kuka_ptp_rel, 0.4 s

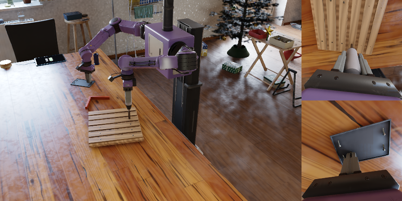R joints 89 70 70 100 62 82 -37, 478 -373 16, 0 0 -100, 70 -71 0, 3. L joints 130 59 50 127 76 89 15, 402 216 165, 1 0 -100, -32 -95 0, 37. Torso joints 702. Base. Camera 883 1519 987, -37 -77 -52, -90 43 0

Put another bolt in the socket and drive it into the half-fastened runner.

R: PTP_REL {A1 0.06, A2 0.16, A3 -0.03, A4 0.15, A5 -0.02, A6 -0.03, A7 -0.02}
R: GRIP(0.0)
L: PTP_REL {A1 -0.12, A2 -0.24, A3 0.12, A4 -0.15, A5 0.09, A6 -0.08, A7 0.10}
L: GRIP(27.2)
